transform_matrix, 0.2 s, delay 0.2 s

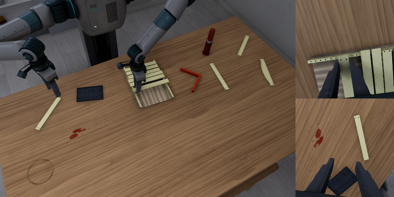R 481 -400 218, 0 1 -100, -94 -34 0, 52. L 534 2 63, 0 -1 -100, -99 12 0, 23. Base. Camera 1269 -336 1133, -50 27 -82, 46 89 2
right matrix: 0.342 -0.940 0.000 0.481 -0.940 -0.342 0.005 -0.400 -0.005 -0.002 -1.000 0.218; gripper: 0.052
left matrix: -0.120 -0.993 0.004 0.534 -0.993 0.120 -0.005 0.002 0.005 -0.005 -1.000 0.063; gripper: 0.023
base: 0.000 0.000 0.000

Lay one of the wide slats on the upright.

left matrix: -0.119 -0.993 0.006 0.535 -0.993 0.119 -0.004 0.001 0.003 -0.006 -1.000 0.046; gripper: 0.020
